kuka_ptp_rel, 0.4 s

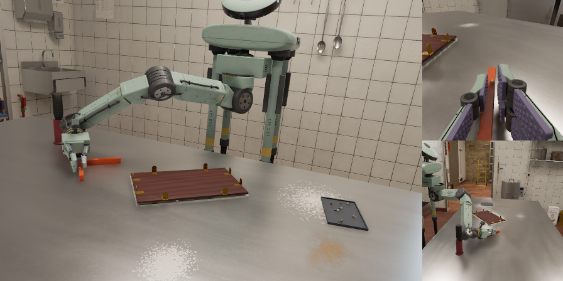R joints 30 105 138 66 110 109 -132, 783 -325 34, 67 70 -22, 72 -69 0, 12. Torso joints 543. Base. Camera 1493 331 403, -91 -30 -29, -34 94 8

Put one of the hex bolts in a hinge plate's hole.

PTP_REL {A1 0.31, A2 -1.14, A3 0.23, A4 -2.09, A5 -0.24, A6 0.27, A7 0.27}
